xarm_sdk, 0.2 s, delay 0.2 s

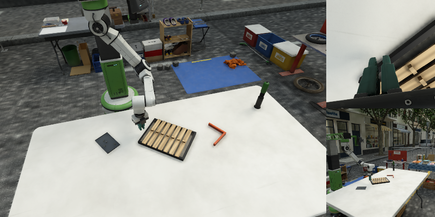R 728 131 64, -4 -1 -100, -34 94 0, 10. Base. Camera 1609 83 1032, -71 16 -68, 24 97 -3
arm.set_servo_cartesian([728.1, 131.4, 64.1, 179.9, -2.6, -160.4])
arm.set_gripper_position(92)
base.move(0.0, 0.0, 0.0)

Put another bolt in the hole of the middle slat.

arm.set_servo_cartesian([744.9, 72.4, 64.9, 180.3, 7.7, -193.3])
